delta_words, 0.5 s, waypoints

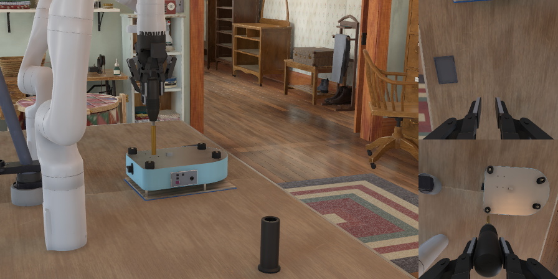R -150 248 1612, 0 100 0, 89 0 46, 37. L -212 363 2126, 0 100 0, -94 0 -34, 24. Camera 565, 0 24 97, 100 -1 0

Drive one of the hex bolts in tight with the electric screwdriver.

R left 3 up 1 away 3 tipaway 0 close 10
